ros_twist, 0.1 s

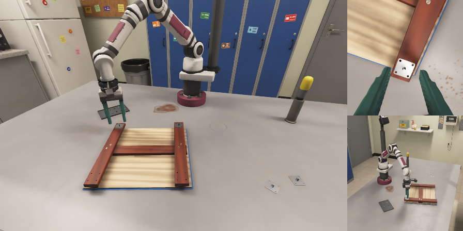R 391 -242 67, 0 0 -100, 53 -85 1, 48. Camera 867 158 434, -81 -26 -52, -29 96 -2

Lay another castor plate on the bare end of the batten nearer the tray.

twist: {linear: {x: 0.005, y: -0.003, z: 0.015}, angular: {x: 0.00, y: 0.00, z: 0.00}}
gripper: {position: 0.048}
